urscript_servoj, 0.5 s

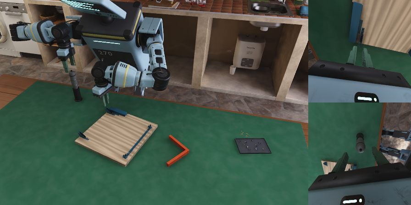R joints 134 40 -81 127 -71 98 -12, 374 -143 233, 0 0 -100, -98 -18 0, 72. L joints 102 28 -74 111 -103 103 156, 453 91 82, 0 0 -100, 97 -23 0, 17. Torso joints 352. Base. Camera 1396 659 889, -76 -23 -60, -28 96 -1
servoj([2.3378, 0.7049, -1.4117, 2.2118, -1.2418, 1.7077, -0.2030]) # right
rq_move(88) # right
servoj([1.7804, 0.4830, -1.2879, 1.9296, -1.7994, 1.7891, 2.7190]) # left
rq_move(215) # left
set_torso([0.352])
set_base([0.000, 0.000, 0.0000])

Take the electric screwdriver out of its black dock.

servoj([2.2487, 0.7204, -1.4643, 2.2628, -1.3603, 1.6555, -0.1901]) # right
rq_move(119) # right
